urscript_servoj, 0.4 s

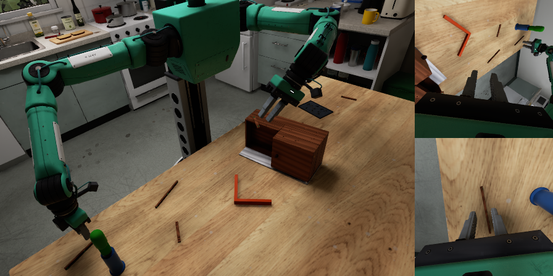R joints 66 97 -98 79 -81 60 -126, 338 -784 830, 0 -1 -100, 97 26 0, 30. L joints 91 8 -89 77 122 -64 37, 568 -174 1069, -27 -58 -77, -33 -70 64, 26. Torso joints 653. Base. Camera 1002 -740 1544, -63 47 -61, 65 75 -10
servoj([1.1555, 1.6968, -1.7049, 1.3860, -1.4054, 1.0397, -2.1929]) # right
rq_move(186) # right
servoj([1.5944, 0.1441, -1.5573, 1.3459, 2.1233, -1.1244, 0.6489]) # left
rq_move(195) # left
set_torso([0.653])
set_base([0.000, 0.000, 0.0000])

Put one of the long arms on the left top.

servoj([1.1085, 1.6500, -1.7507, 1.3565, -1.3748, 0.9507, -2.1903]) # right
rq_move(195) # right
set_base([0.000, 0.000, 0.0002])
